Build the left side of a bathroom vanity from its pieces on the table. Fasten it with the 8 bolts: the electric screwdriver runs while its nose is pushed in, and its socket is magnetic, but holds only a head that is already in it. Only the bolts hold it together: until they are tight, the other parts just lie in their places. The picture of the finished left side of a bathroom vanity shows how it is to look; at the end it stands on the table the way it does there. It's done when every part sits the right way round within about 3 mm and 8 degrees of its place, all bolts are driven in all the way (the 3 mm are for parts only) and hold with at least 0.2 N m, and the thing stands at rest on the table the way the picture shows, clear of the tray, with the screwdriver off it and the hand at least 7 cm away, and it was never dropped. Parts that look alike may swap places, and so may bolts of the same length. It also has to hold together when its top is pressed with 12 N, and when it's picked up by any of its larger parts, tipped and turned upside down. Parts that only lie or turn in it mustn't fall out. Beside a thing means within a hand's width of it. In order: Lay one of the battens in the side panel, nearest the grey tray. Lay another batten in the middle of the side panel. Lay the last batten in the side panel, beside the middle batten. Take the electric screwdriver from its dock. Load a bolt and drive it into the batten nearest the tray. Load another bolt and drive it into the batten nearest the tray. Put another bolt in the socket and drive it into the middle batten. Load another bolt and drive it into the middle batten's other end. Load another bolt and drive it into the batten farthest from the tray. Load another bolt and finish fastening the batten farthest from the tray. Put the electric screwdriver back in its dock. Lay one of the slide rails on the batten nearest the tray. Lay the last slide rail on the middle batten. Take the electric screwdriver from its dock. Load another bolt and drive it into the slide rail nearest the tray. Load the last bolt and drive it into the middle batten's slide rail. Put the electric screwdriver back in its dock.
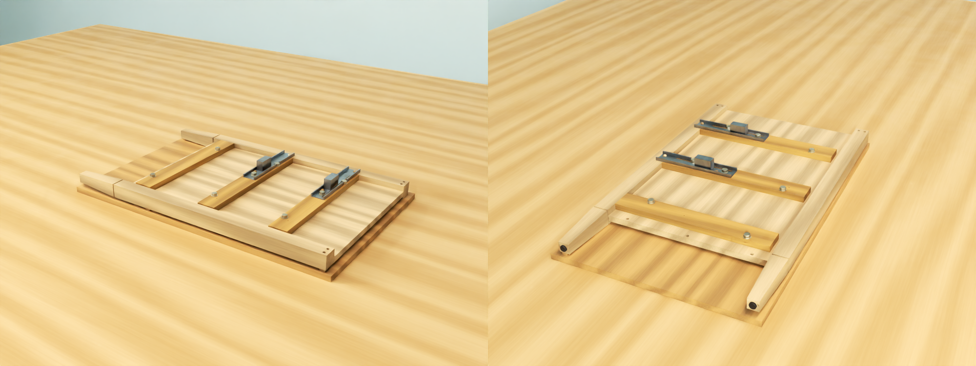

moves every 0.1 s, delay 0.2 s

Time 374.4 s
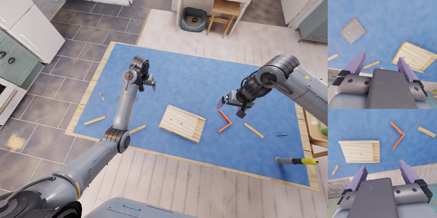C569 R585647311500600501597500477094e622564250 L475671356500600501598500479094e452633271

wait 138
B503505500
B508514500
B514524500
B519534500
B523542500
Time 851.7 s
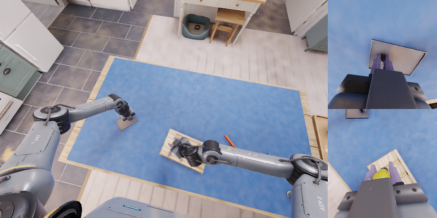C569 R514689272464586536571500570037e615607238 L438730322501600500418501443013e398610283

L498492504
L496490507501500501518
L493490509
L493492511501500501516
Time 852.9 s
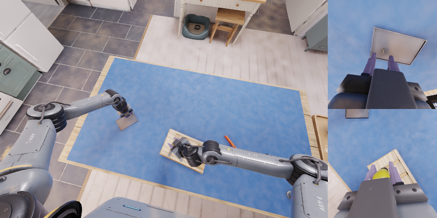C569 R514689272464586536571500570037e615607238 L434725327499600503418501443036e396606285

R501504499
hold
R501503500
R501503500
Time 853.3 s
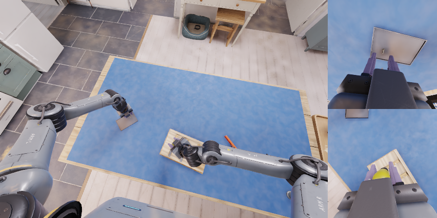C569 R514689272464586536571500570037e615607238 L434725327499600503418500443036e396606284

hold
R501504500
hold
hold
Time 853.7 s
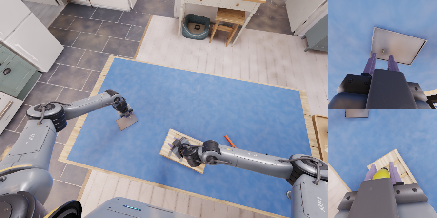C569 R514689272464586536571500570037e615607238 L434725327499600503418500443036e396606284

hold
hold
hold
hold
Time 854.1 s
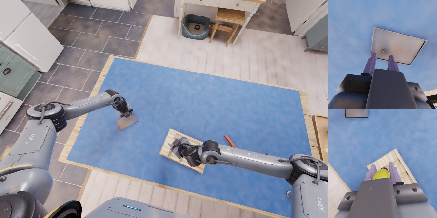C569 R514690272464586536571500570037e615607238 L434725327499600503418500443036e396606285

hold
hold
hold
hold
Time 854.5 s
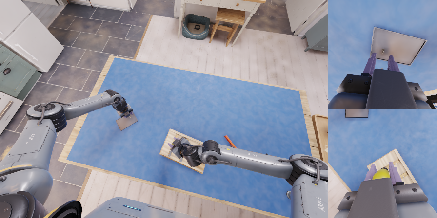C569 R514690272464586536571500570037e615607238 L434725327499600503418500443036e396606285

hold
hold
hold
hold
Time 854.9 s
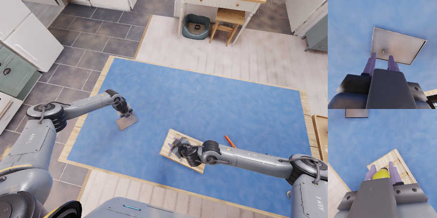C569 R514690272464586536571500570037e615607238 L434725327499600503418500443036e396606285

hold
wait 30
R501503499
hold
hold
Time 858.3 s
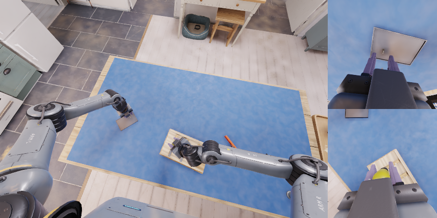C569 R514690272464586536571500570037e615607238 L434725327499600503418500443036e396606284

hold
hold
R501504499
hold
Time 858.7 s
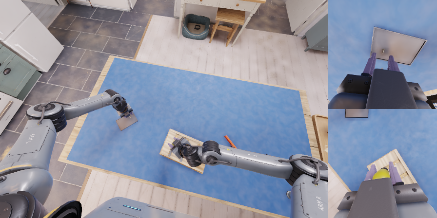C569 R514690272464586536571500571037e615607238 L434725327499600503418500443036e396606284

hold
R501503500
hold
hold
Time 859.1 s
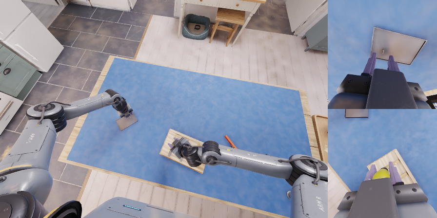C569 R514690272464586536571500570037e615608238 L434725327499600503418500443036e396606284

hold
hold
R501504500
hold
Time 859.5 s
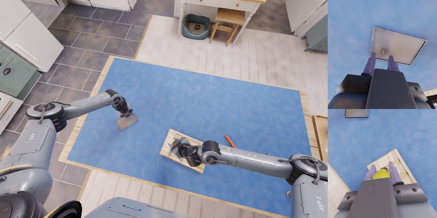C569 R514690272464586536571500570037e614608238 L434725327499600503418500443036e396606284

hold
hold
hold
hold
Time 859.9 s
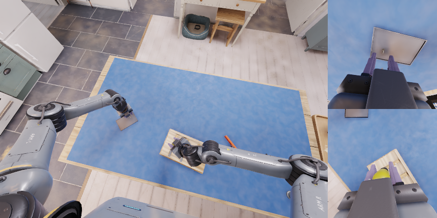C569 R514690272464586536571500570037e614608238 L434725327499600503418500443036e396606284

hold
hold
hold
hold
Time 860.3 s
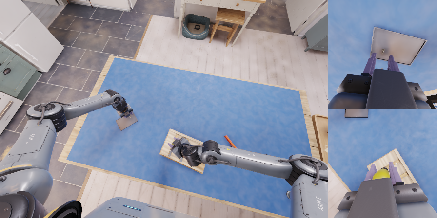C569 R514690272464586536571500570037e614608238 L434725327499600503418500443036e396606284

hold
hold
hold
hold
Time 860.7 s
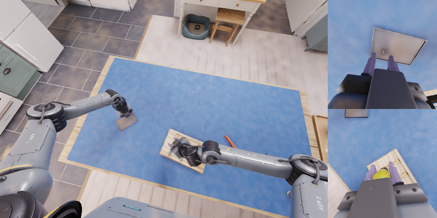C569 R514690272464586536571500570037e614608238 L434725327499600503418500443036e396606284

hold
hold
hold
hold
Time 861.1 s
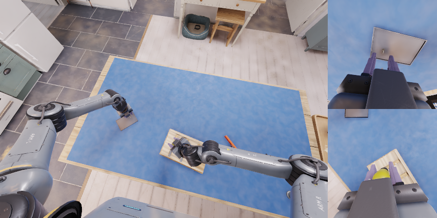C569 R514690272464586536571500570037e614608238 L434725327499600503418500443036e396606284

hold
hold
hold
hold
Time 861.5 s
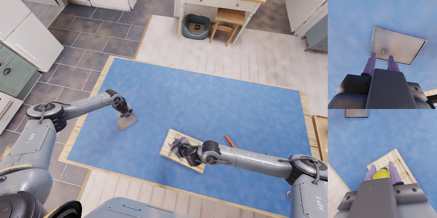C569 R514690272464586536571500570037e614608238 L434725327499600503418500443036e396606284

hold
hold
hold
hold
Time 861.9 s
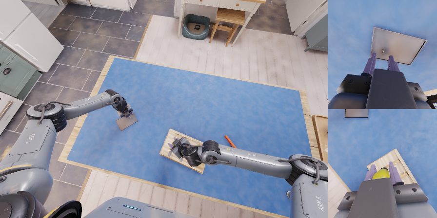C569 R514690272464586536571500570037e614608238 L434725327499600503418500443036e396606284

hold
hold
hold
hold
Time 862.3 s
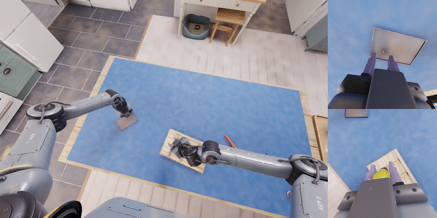C569 R514690272464586536571500570037e614608238 L434725327499600503418500443036e396606284

hold
hold
hold
hold
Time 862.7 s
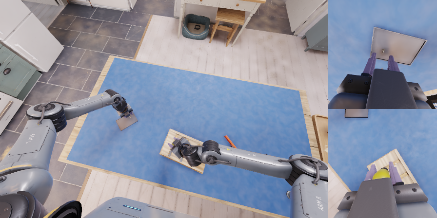C569 R514690272464586536571500570037e614608238 L434725327499600503418500443036e396606284

hold
hold
hold
hold
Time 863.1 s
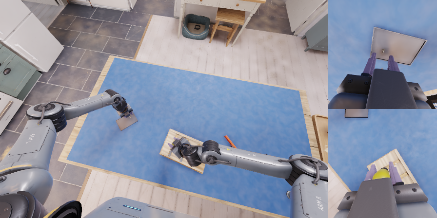C569 R514690272464586536571500570037e614608238 L434725327499600503418500443036e396606284

hold
L500500499500500500493
L500502499
L500504500500501500478
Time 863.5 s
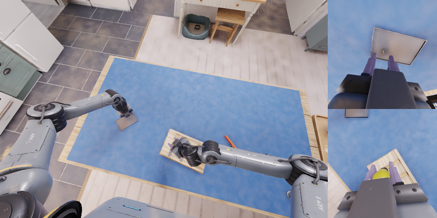C569 R514690272464586536571500570037e614608238 L434725327499600503418500443036e396606284

L500506500500502500500
L501509500500502500492
L501510500
L500509499500501500500
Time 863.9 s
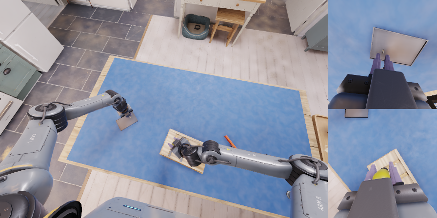C569 R514690272464586536571500570037e614608238 L434726327499600503417500444014e397607284

L499507500
L500505500
L501503500
L501502499501500500491
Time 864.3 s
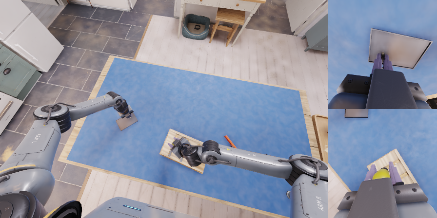C569 R514690272464586536571500570037e614608238 L434730327499600503416500445010e400609284

hold
hold
hold
hold
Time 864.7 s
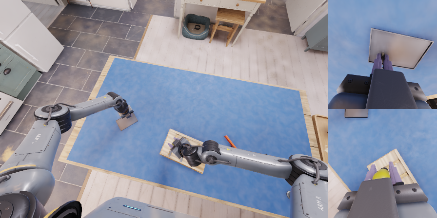C569 R514690272465586536571500570037e614608238 L434730327499600503416501445010e399609284

hold
hold
hold
hold
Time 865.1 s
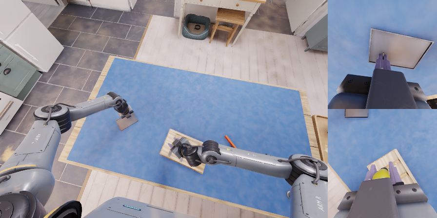C569 R514690272465586536571500570037e614608238 L434730327499600503416501445002e399609284

hold
hold
hold
hold
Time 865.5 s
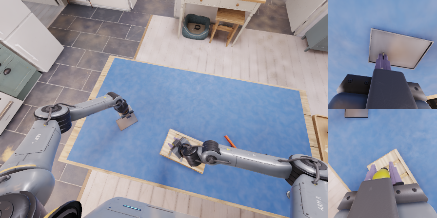C569 R514690272465586536571500570037e614608238 L434730327499600503416501445002e399609284

hold
hold
hold
hold
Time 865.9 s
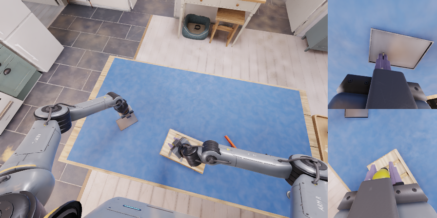C569 R514690272465586536571500570037e614608238 L434730327499600503416501445002e399609284

hold
L501500500
L501495500
L501488499500499499500
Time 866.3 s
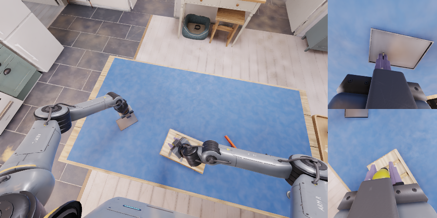C569 R514690272465586536571500570037e614608238 L434730327499600503416501445002e399609284

L502480497500497499500
L508479490501493498500
L519484480503486496500
L527491471504480494500e483500488
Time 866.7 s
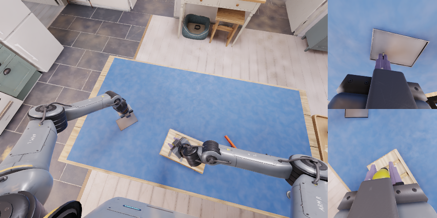C569 R514690272464586536571500570037e614608238 L435725326500600504417502444002e396606284

Re499499502 L534495466504477492500
L536496465504475490500
L536496464504474490500
L536496464503475490500
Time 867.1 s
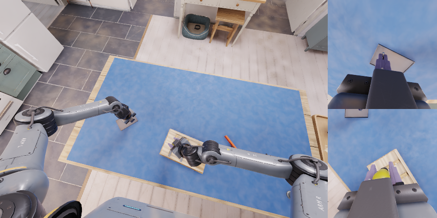C569 R514690272464586536571500570037e614607238 L446720315506599510437512424002e388606279

L537495464502475489500
L537495465502475488500
L537497466501475487500
L537497467501475487500e503517484
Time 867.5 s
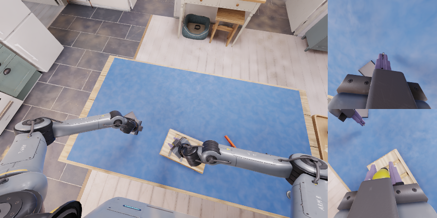C569 R514690272464586536571500570037e614607238 L462718299516597519474523406002e385612271

L537497466500476487500
L536496466499477486500
L536496465499477485500
L535496465499477485500
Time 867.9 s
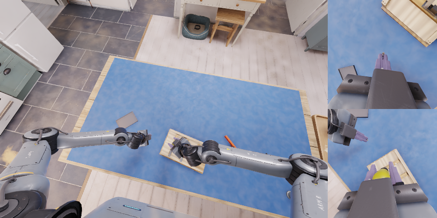C569 R514690272464586536571500570037e614607238 L478716284526593528516524404002e386620263

L535496465498477484500e518523482
L533497467498479485500
L529501471498482487500
L523509478498486489500
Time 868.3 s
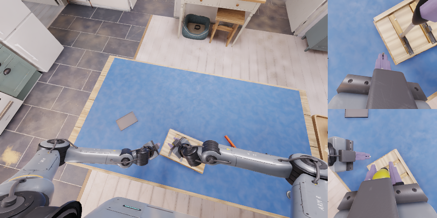C569 R514690272464586536571500570037e614607238 L494714269535586536553513416002e392630255

L513518488499492493500
L505521496500497497500
L501518499
L500513499e505502501
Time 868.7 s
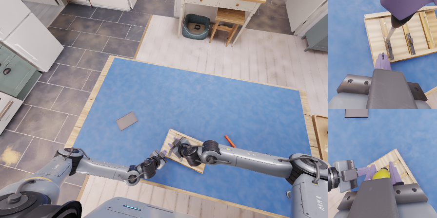C569 R514690272464586536571500570037e614607238 L503718259541582541571501429002e401638247

L500508499
L500504500
hold
hold
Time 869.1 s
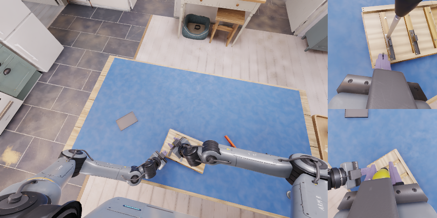C569 R514690272464586536571500570037e614607238 L504724259541581542571500430002e403640246

hold
hold
hold
hold
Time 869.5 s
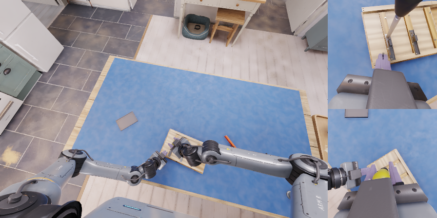C569 R514690272464586536571500570037e614607238 L504724259541581542571500430002e403640246

hold
hold
R501503499
R501500499
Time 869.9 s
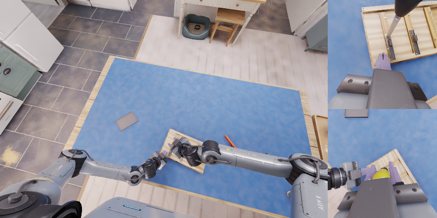C569 R514690272464586536571500570037e614607238 L504724259541581542571500430002e403640246

R501495500
R501492500
R500487501
R499479503 L500499500
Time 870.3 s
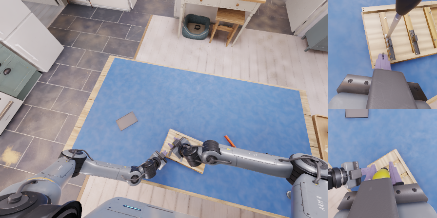C569 R514689272464586536571500570037e615607238 L504724259541581542571500430002e403640246

R498472505 L500494500
R496467512e495484519 L501486506503500497500
R494465520 L503480513507500493500
R493464525 L505480523512500489500
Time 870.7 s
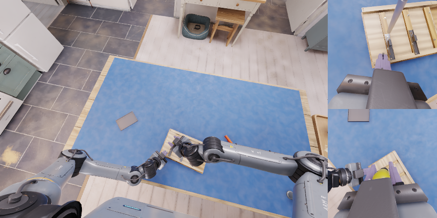C569 R514680273465586536571499570037e615604241 L504722258541581541571500430002e403639246

R493463527e488476526 L508482530517500484500
R493464527 L509482534520500480500
R493465525 L509480536521500479500
R494472518 L508481536521500479500e514506500
